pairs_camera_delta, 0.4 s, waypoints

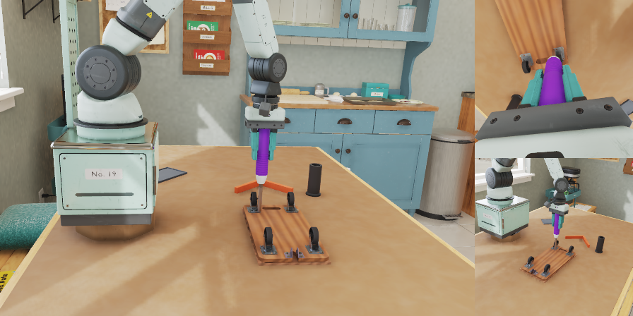R 65 -8 1111, -4 97 25, -99 -1 -11, 32. Camera 453, 4 -96 -26

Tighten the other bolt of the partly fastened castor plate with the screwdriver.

position x=+0 y=+3 z=+1 rotation rx=-0.2 ry=+0.0 rz=+0.0 grip=-31
